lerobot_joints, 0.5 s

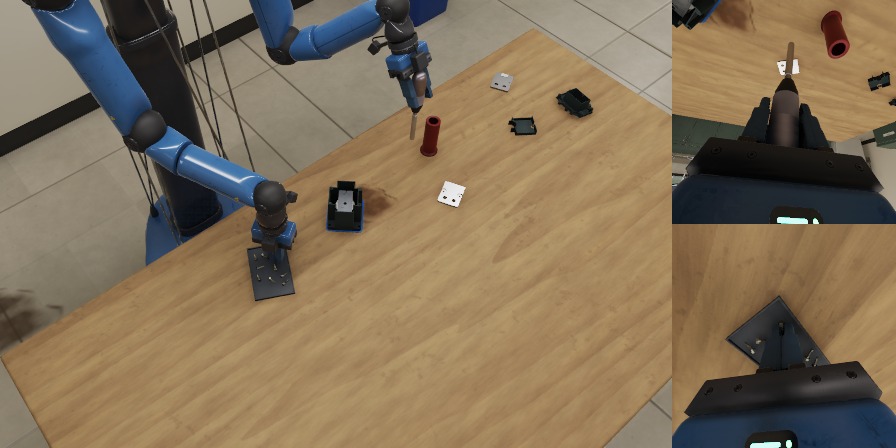R joints -24 13 72 -1 -85 78, 477 -44 15, 1 -2 -100, 81 59 0, 5. L joints 31 6 124 12 -104 -20, 477 399 268, 47 4 -88, -8 100 0, 39. Torso joints 742. Base. Camera 1246 -477 1359, -45 37 -81, 63 77 -1
{"right_j1.pos": -24.0, "right_j2.pos": 13.2, "right_j3.pos": 72.2, "right_j4.pos": -1.1, "right_j5.pos": -85.3, "right_j6.pos": 78.0, "right_grip.pos": 5, "left_j1.pos": 30.8, "left_j2.pos": 5.8, "left_j3.pos": 124.2, "left_j4.pos": 12.2, "left_j5.pos": -104.3, "left_j6.pos": -20.4, "left_grip.pos": 41, "t1.pos": 742.3, "forward.pos": 0.0, "left.pos": 0.0, "turn_left.pos": 0.0}

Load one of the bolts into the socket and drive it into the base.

{"right_j1.pos": -24.3, "right_j2.pos": 13.0, "right_j3.pos": 72.5, "right_j4.pos": -1.1, "right_j5.pos": -85.4, "right_j6.pos": 78.6, "right_grip.pos": 8, "left_j1.pos": 30.8, "left_j2.pos": 5.8, "left_j3.pos": 124.4, "left_j4.pos": 12.2, "left_j5.pos": -104.5, "left_j6.pos": -20.4, "left_grip.pos": 1, "t1.pos": 742.4, "forward.pos": 0.0, "left.pos": 0.0, "turn_left.pos": 0.0}
